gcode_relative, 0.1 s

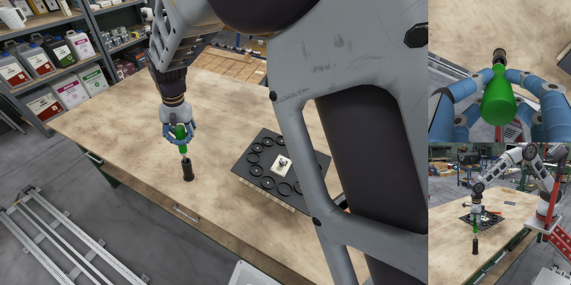R 554 530 245, 1 0 -100, 50 -87 0, 12, tips 21 -14 144, 18 14 144, -18 4 141, -18 -7 142. Base. Head 30 48. Camera 247 229 684, 58 33 -74, 50 -87 0

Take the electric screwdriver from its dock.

G91 G1 X-0.3 Y-0.5 Z13.3 A0.0 B0.0 C0.0 S0.0
